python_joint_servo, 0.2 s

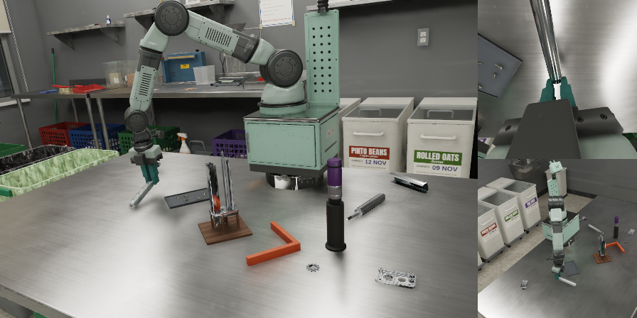R joints 49 56 -5 103 -9 25 -55, 258 -412 48, -14 -3 -99, 21 -98 0, 15. Camera 1164 505 480, -81 -50 -29, -50 86 -9
arm.servo_j([0.850, 0.969, -0.080, 1.804, -0.159, 0.440, -0.964])
arm.gripper.move(0.015)

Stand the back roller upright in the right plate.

arm.servo_j([0.794, 0.918, -0.101, 1.782, -0.160, 0.539, -0.931])
arm.gripper.move(0.011)
